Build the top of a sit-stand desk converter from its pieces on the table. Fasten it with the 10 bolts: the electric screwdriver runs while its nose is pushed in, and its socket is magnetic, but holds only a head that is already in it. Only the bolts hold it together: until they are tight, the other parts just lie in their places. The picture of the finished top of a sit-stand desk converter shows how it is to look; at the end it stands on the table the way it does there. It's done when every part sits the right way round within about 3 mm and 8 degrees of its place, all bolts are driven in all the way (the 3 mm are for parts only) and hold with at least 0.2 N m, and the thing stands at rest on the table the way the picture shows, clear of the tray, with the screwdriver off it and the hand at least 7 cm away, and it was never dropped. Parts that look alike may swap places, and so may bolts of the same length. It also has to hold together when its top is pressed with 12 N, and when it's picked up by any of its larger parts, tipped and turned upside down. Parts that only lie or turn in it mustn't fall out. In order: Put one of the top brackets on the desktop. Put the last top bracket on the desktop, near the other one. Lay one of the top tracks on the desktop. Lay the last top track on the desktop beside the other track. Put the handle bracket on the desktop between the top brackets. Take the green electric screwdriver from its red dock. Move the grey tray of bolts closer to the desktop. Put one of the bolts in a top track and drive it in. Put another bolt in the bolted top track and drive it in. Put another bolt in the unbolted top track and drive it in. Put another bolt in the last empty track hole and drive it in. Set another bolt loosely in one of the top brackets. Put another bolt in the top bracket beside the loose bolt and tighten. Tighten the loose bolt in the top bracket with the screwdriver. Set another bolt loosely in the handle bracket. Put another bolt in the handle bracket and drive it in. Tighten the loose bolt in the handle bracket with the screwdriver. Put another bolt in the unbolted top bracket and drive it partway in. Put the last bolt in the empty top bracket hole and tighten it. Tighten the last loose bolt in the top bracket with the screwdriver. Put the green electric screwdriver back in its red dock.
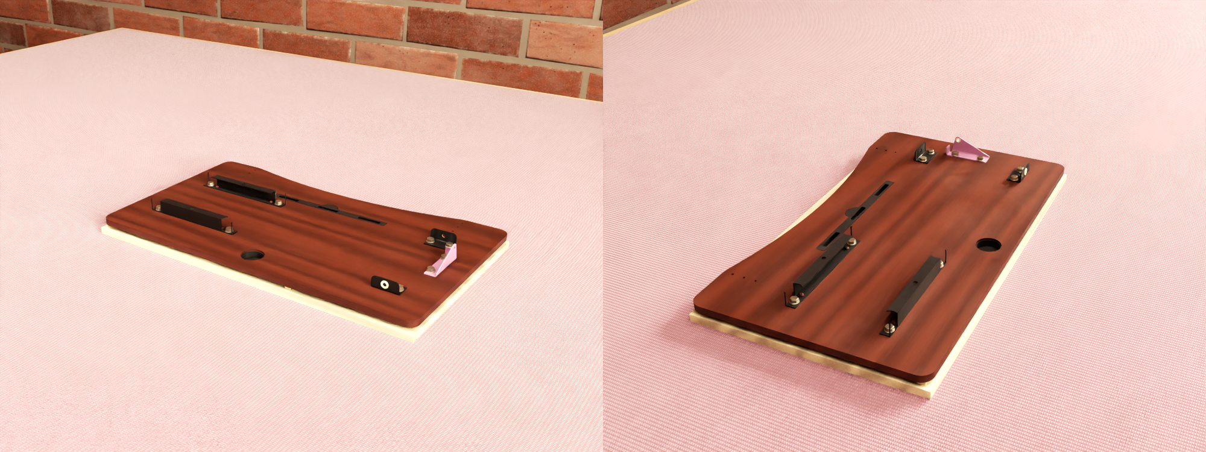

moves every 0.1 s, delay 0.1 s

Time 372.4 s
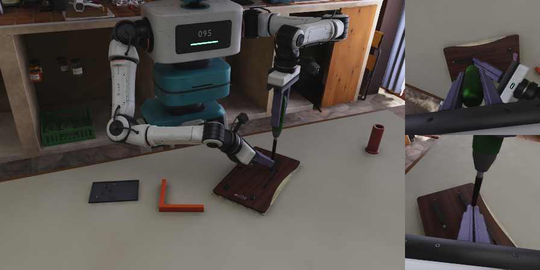C531 R560679506573560533541500409001e440651509 L560642507499600500457500410032e610581563

L500499500500480499500
L500500500500496500500
L500500500500515500500
L500499500499529500500
L500499500499533499500
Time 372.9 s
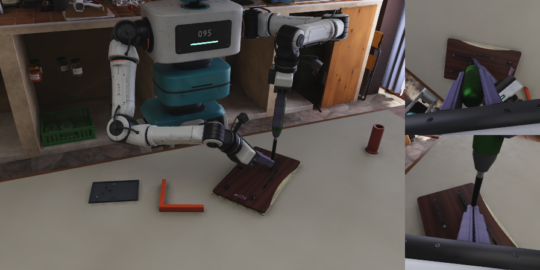C531 R560679507573560533541500409001e440651509 L560642507500600500465500406032e610582563

L500499500500530499500
L500499500500523500500
L500499500499515500500
L500499500499507500500
hold
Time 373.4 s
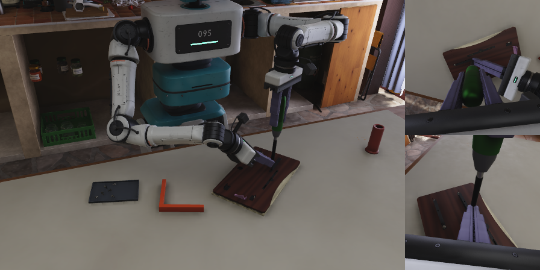C531 R560679507573560532541500409001e440651509 L560642507500600500429500429032e610582563

hold
hold
hold
hold
hold
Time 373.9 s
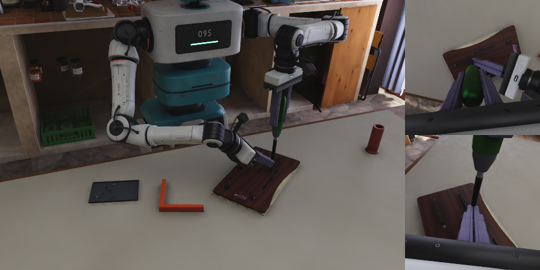C531 R560679507573560533541500409001e440651509 L560642507500600500428500430032e610583563

hold
L499498499
L498498499
hold
L498499499
L498499499
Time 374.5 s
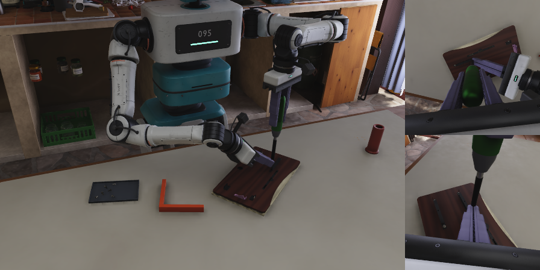C531 R559679506573560533541500409001e440651509 L560642507501600500428501430032e610582563

hold
hold
L499498499
hold
hold
hold
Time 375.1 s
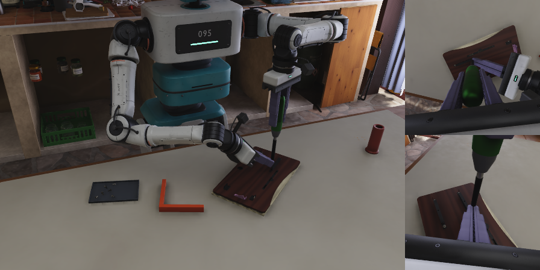C531 R559679506573560533541500409001e440651509 L560642507501600500428501430032e609582562

R501501501500500500515
R501501501500500500508
hold
hold
hold
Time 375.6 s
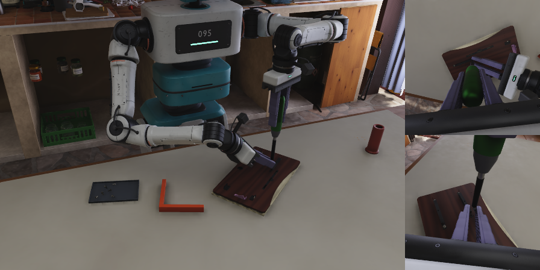C531 R560679507573560533541500409016e440651509 L559641507500600499428499430032e610582563

hold
hold
hold
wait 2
R499500500
R497500499
